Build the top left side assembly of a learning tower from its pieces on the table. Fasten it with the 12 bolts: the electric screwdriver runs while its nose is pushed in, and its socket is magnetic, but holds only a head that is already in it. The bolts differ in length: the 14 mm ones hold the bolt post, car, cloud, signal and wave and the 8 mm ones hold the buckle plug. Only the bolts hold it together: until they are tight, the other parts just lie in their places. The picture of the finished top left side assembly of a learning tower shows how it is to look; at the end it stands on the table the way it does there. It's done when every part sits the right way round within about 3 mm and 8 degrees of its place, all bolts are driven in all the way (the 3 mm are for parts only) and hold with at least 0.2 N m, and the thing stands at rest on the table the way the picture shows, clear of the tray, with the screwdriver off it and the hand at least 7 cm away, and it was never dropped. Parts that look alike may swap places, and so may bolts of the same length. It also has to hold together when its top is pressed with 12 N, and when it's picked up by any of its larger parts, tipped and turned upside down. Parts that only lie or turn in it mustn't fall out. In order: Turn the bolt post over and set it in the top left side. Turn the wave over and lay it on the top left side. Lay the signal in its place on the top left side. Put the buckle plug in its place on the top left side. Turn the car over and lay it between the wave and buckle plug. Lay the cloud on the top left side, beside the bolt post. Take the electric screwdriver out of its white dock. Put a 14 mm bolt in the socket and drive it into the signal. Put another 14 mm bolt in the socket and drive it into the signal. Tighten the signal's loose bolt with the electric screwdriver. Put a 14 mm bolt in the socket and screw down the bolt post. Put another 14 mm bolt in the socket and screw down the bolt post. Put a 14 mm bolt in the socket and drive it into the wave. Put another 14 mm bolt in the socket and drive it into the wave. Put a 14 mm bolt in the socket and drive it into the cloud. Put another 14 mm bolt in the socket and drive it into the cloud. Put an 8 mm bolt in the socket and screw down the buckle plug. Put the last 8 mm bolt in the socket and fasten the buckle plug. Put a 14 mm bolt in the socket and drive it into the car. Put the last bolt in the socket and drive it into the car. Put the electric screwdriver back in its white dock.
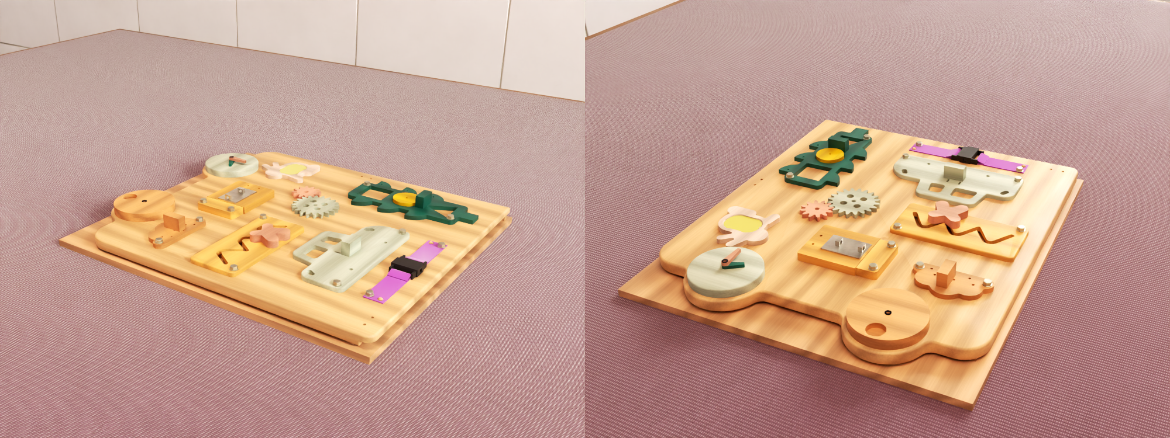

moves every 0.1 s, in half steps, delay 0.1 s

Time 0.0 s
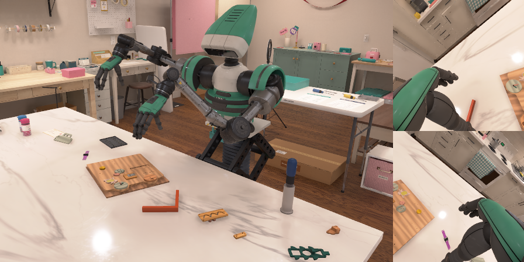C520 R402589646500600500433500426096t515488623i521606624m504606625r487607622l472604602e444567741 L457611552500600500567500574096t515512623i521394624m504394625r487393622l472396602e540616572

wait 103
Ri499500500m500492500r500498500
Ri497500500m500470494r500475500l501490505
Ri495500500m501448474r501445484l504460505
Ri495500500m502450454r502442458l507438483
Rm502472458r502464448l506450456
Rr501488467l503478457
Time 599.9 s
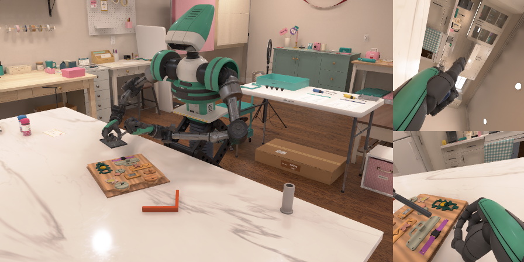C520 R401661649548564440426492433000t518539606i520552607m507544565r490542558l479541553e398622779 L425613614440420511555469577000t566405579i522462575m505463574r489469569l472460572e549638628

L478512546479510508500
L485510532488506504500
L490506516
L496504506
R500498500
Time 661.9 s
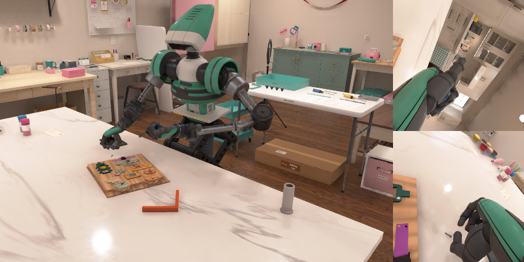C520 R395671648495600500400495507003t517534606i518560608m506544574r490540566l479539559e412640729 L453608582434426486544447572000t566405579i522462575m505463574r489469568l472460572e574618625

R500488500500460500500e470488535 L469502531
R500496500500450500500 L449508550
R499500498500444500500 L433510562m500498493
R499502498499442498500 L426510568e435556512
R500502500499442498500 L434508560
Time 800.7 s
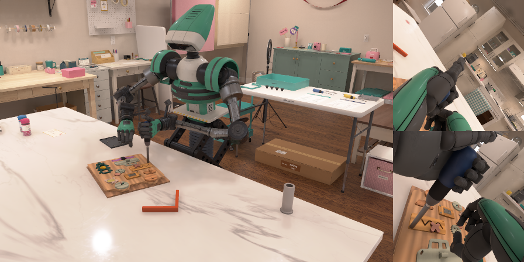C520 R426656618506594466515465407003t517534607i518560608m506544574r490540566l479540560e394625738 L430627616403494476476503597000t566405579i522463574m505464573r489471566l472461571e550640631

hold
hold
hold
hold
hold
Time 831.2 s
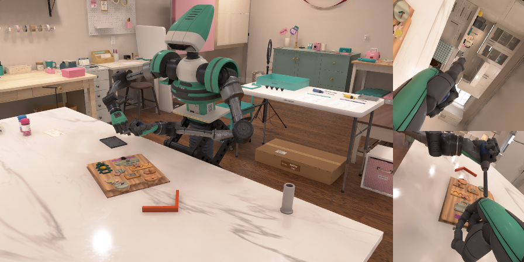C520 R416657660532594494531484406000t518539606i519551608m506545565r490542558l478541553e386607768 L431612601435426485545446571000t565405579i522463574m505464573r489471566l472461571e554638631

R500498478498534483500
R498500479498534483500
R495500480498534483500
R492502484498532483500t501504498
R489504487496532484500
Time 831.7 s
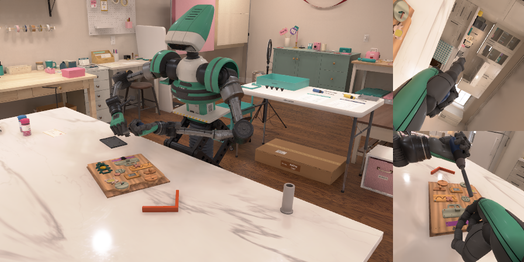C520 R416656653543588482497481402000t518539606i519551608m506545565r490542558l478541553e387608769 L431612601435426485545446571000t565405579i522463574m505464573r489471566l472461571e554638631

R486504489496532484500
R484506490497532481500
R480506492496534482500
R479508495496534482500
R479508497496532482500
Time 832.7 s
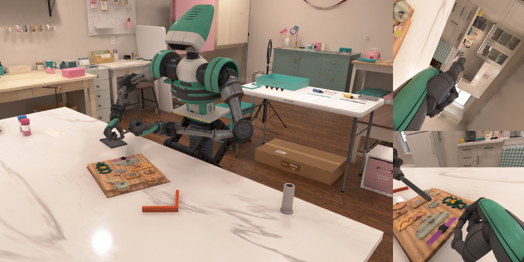C520 R405660649550569448437488423000t518539606i519551608m506545565r490542558l478541553e393616776 L431612601435426485545446571000t565405579i522463574m505464573r489471566l472461571e554638631

R485504505497516490500
R492502502497510495500
hold
hold
R500498500
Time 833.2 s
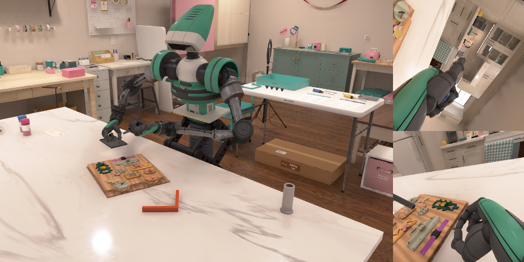C520 R401661649548564439426492433000t518539606i519551608m506545565r490542558l478541553e397621779 L431612601435426485545446571000t565405579i522463574m505464573r489471566l472461571e554638631

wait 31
L499498503500500500500
L497498508495502503500
L495496518489502505500
L491496531479504508500
L487496546472508512500
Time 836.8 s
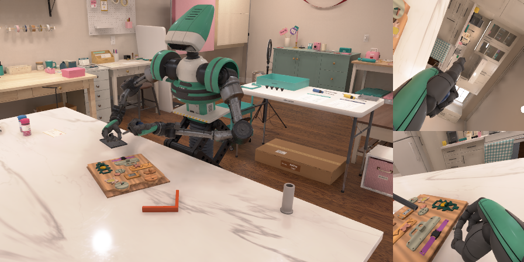C520 R401661649548564439426491433000t518539606i519551608m506545565r490542558l478541553e397620779 L430612604437423491547452574000t565405579i522463574m505464573r489471566l472461571e554639631

L486498558467510514500
L487498564463512516500
L485502565464512518500
L485506561468510516500
L486510549476506510500
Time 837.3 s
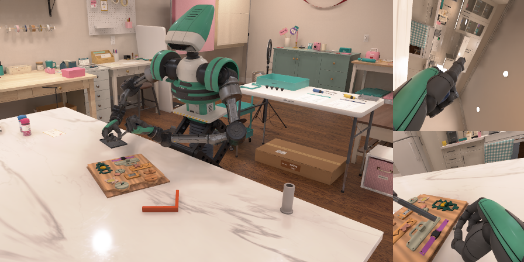C520 R401661649547564439426491433000t518539606i519551608m506545565r490542558l478541553e397620779 L426612621448417522559484579000t565405579i522463573m505464573r488471566l472461571e547640631

L489510537485504505500
L491508522493502504500
L492506511
R501498502
Rt500504498
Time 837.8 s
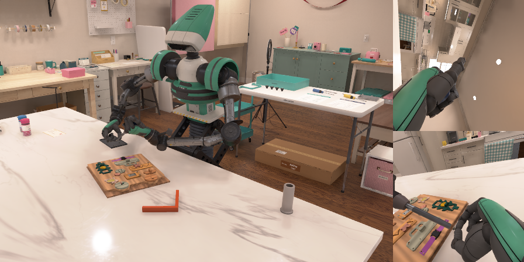C520 R401661649548564439426491433000t518539606i519551608m506545565r490542558l478541553e397621779 L424615628452418531561494579000t565405579i522463573m505464573r488471566l472461571e542641631

L500498500
hold
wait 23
R501498497
R503498496
R503498496
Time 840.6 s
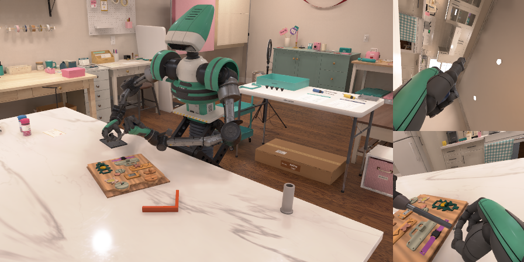C520 R401661649548564439426491433000t518539606i519551608m506545565r490542558l478541553e397620779 L424615628452418531561494579000t565405579i522463573m505464573r488471566l472461571e542641631

hold
R502496499
R502496499
hold
R502498499
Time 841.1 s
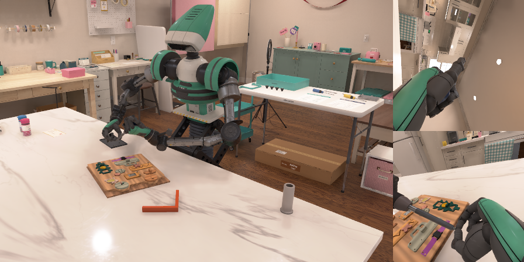C520 R402660648548564439426491433000t518539606i519551608m506545565r490542558l478541553e397621778 L424615628452418531561494579000t565405579i522463573m505464573r488471566l472461571e542641631

hold
hold
hold
R500498500
hold
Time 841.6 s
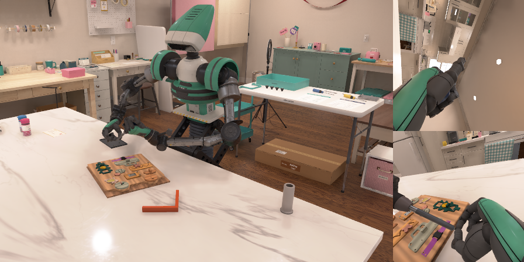C520 R402660648548564439426491433000t518539606i519551608m506545565r490542558l478541553e397621778 L424615628452418531561494579000t565405579i522463573m505464573r488471566l472461571e542641631

R501498502
hold
R502500499
hold
hold
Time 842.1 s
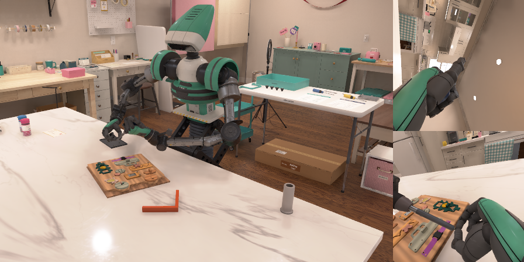C520 R402660648548564439426491433000t518539606i519551608m506545565r490542558l478541553e397621778 L424615628452418531561494579000t565405579i522463573m505464573r488471566l472461571e542641631

R500498500
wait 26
Rt501504498
Rt501503498
Rt500501499i500499499
Rt500499500i500501500
hold
Rt500498500i500502500
Rt500497500i499504500m500500501r500500501l500500501
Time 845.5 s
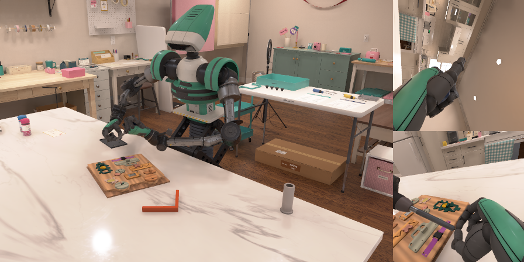C520 R402660648548564439426491433000t518538606i519552608m506545565r490542558l478541553e397621778 L424615628452418531561494579000t565405579i522463573m505464573r488471566l472461571e542641631

Rt500497500i499506500m500499505r500500502l500498503
Rt500499500m500500502
Ri500502500m500498504r500497504l500500502
Rt500498500i500502500m500499504l500500502
Rm500499504r500498503
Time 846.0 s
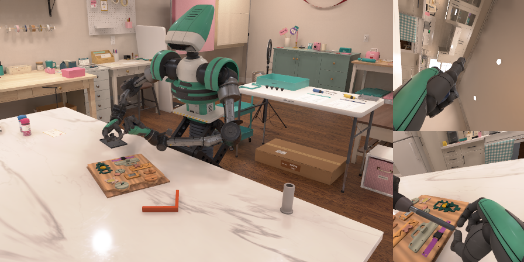C520 R402660648548564439426491433000t517536606i518558608m507543569r490540562l478540556e397621778 L424615628452418531561494579000t565405579i522463573m505464573r488471566l472461571e542641631

Rr500500502l500500502
Rm500500502
Rm500501502r500501502l501499502 L504494498
Rl501499502 L506492495
L511486490499498498500e513488489
L515480486497496495500
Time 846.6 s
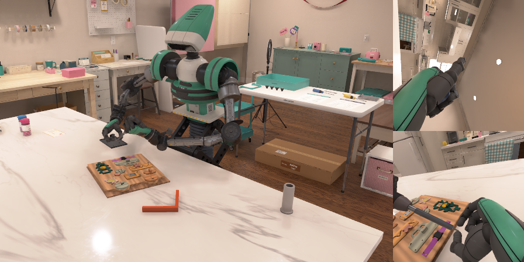C520 R402660648548564439426491433003t517534606i518560608m507543574r491540565l479539559e397621778 L424614627452418531561494579000t565405579i522463573m505464573r488471566l472461571e542641631

R495502507 L513474482496488487500
R484508517 L510476479494480479500
R476510519502496504500 L506478477491474473500
R472510512502492508500 L500482478489470470500
R480502483501484520500 L495486476491470469500
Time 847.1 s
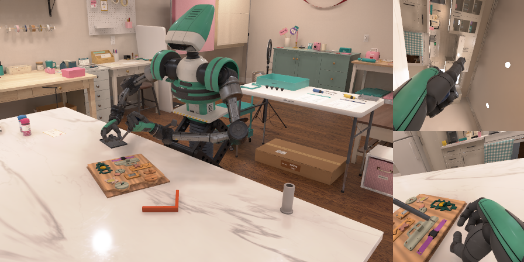C520 R399662650547565440427491432003t517534606i518560608m507544574r491540566l479539560e396618779 L427609622436428527548490587000t565405579i522463573m505464573r488471566l472461571e550640631

R499496449503474532500 L491488473490468467500e503518525
R516490420503468538500e471502419 L489492470488468468500
R526486404503466543500 L487494469488468468500
R530484398503464546500 L483496466489468465500
R531484400503464546500e482488391 L480502463489468465500
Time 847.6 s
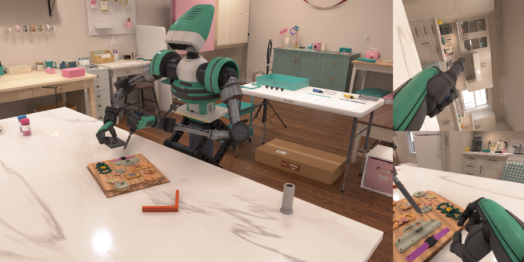C520 R401661633538580453455472415003t517534606i518560608m507544574r491540566l479539560e388617757 L423608613411455508515489598000t565405579i522463573m505464573r488471566l472461571e549642634

R530484403503464546500 L478506460489468465500
R530486403503464546500 L478512460489468465500
R531486404503466543500 L480516459490470467500
R528486408503468541500 L482522460492474470500
R523488429501474533500 L487526469494480479500
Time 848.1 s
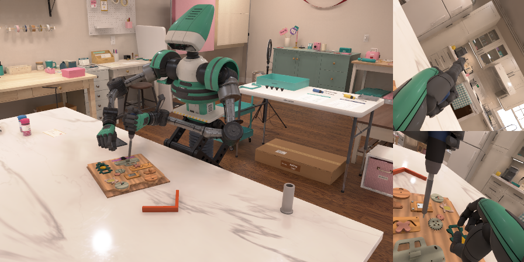C520 R407658610518591464495464407003t517534606i518560608m507544574r491540566l479539560e387611733 L417611602403482486487497599000t565405579i522463573m505464573r488471566l472461571e541640630

R516492452500484522500 L491532482497486486500
R510496475499492512500 L496530493498494492500
L499522498
L500512500
R501500502500500500500 L500504500501498497500
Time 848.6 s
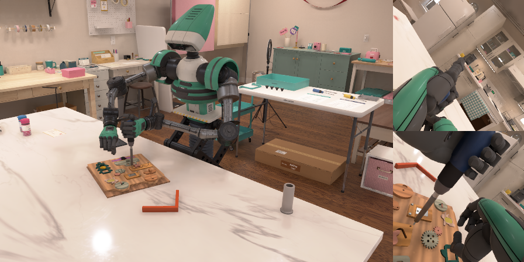C520 R411657598506594466515465407003t517534606i518560608m507544574r491540566l479539560e391607719 L415620596403492477476503597000t565405579i522463573m505464573r488471566l472461571e537641631

hold
hold
hold
hold
hold
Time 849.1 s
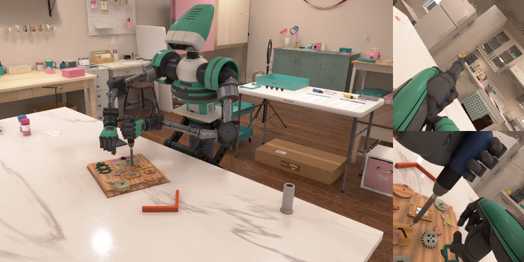C520 R411657598506594466515465407003t517534606i518560608m507544574r491540566l479539560e391607719 L415620596403493476476503597000t565405579i522463573m505464573r488471566l472461571e537641631

R500498500
L501498502
hold
hold
hold
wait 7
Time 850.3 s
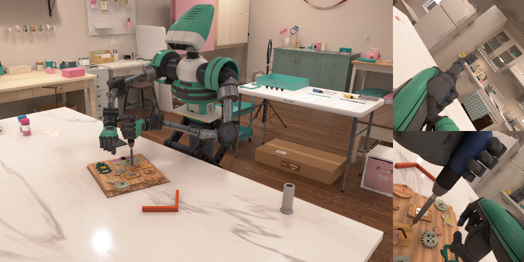C520 R411657598506594466515465407003t517534606i518560608m507544574r490540566l479539560e391607719 L415620596403493476476503597000t565405579i522463573m505464573r488471566l472461571e537641631

hold
hold
hold
hold
hold
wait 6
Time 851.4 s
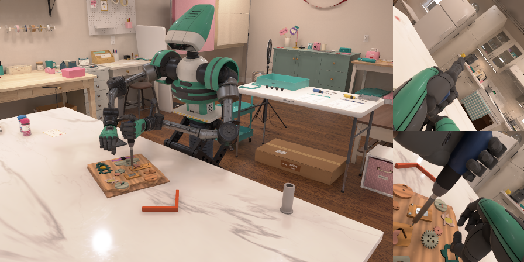C520 R411657598506594466515465407003t517534606i518560608m507544574r491540566l479539560e391607719 L415620596403493476476503597000t565405579i522463573m505464573r488471566l472461571e537641631

hold
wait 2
L502500499
L504502498
L504506498
L502506499
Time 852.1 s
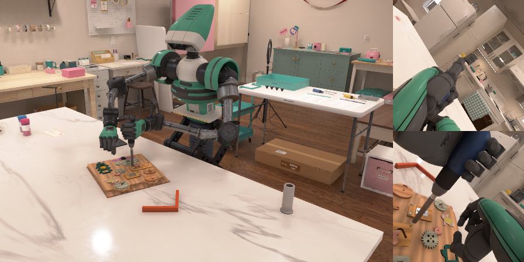C520 R411657598506594466515465407003t517534606i518560608m507544574r491540566l479539560e391607719 L416621596403493476476503597000t565405579i522463573m505464573r488471566l472461571e538641631

hold
hold
hold
hold
hold
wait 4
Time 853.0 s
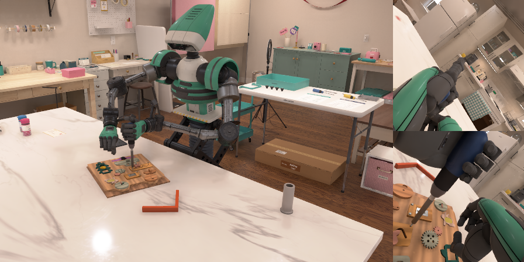C520 R411657598506594466515465407003t517534606i518560608m507544574r491540566l479539560e391607719 L416622596403493476476503597000t565405579i522463573m505464573r488471566l472461571e538641631

hold
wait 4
L500500500
L500502500
L501502502
L501502502
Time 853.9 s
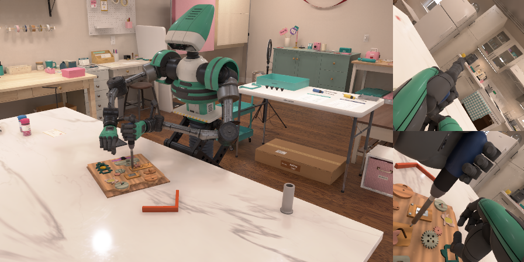C520 R411657598506594466515465407003t517534606i518560608m507544574r491540566l479539560e391607719 L416622596403493476476503597000t565405579i522463573m505464573r488471566l472461571e538642631

L503502501
hold
L500500500
hold
hold
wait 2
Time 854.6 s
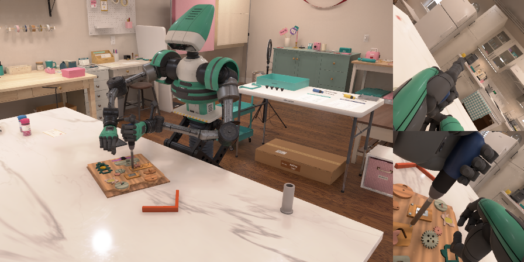C520 R411657598506594466515465407003t517534606i518560608m507544574r491540566l479539560e391607719 L416623596403493476476503597000t565405579i522463573m505464573r488471566l472461571e538642631

L501500502
L500502500
L500506500
L500508500
L501508502
L501504502
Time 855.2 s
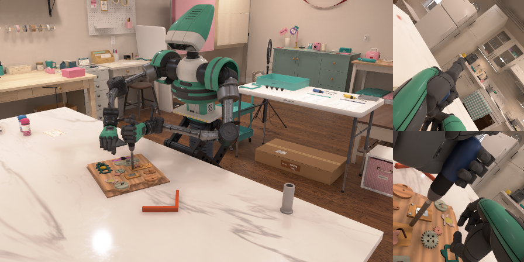C520 R411657598506594466515465407003t517534606i518560608m507544574r491540566l479539560e391607719 L416625596403493476476503597000t565405579i522463573m505464573r488471566l472461571e538642632

hold
L502504499
hold
hold
hold
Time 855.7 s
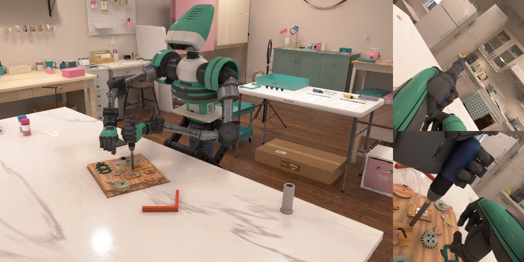C520 R411657598506594466515465407003t517534606i518560608m507544574r491540566l479539560e391607719 L416625596403494476476503597000t565405579i522463573m505464573r488471566l472461571e538642632

L500506500
L500508500i500499494
L500510500
L500510500
L500510500
